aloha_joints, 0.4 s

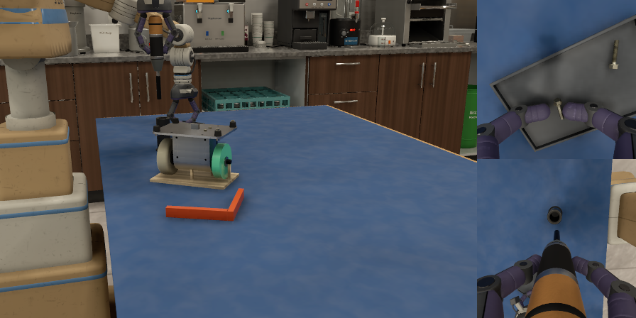R joints 119 -7 -106 90 -69 27 16, 349 -17 1043, 1 1 -100, -99 12 -1, 29, tips 0 -23 146, 0 23 146. L joints 71 13 -102 40 -65 -1 140, 469 259 762, 0 0 -100, -93 -36 -1, 12, tips 0 14 130, 0 -14 131. Torso joints 547. Base. Camera 157 -1473 1139, 27 92 -27, 96 -28 0
[1.233, 0.231, -1.776, 0.700, -1.127, -0.015, 2.448, 0.09, 0.000, 0.014, 0.130, 0.000, -0.014, 0.131, 2.077, -0.118, -1.853, 1.578, -1.206, 0.468, 0.273, 0.23, 0.000, -0.023, 0.146, 0.000, 0.023, 0.146, 0.547, 0.000, 0.000, 0.000]

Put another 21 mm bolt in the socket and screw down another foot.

[1.230, 0.226, -1.779, 0.687, -1.123, -0.009, 2.442, 0.01, 0.000, 0.010, 0.130, 0.000, -0.009, 0.131, 2.079, -0.117, -1.852, 1.578, -1.207, 0.471, 0.272, 0.11, 0.000, 0.001, 0.136, 0.000, -0.011, 0.129, 0.547, 0.000, 0.000, 0.000]
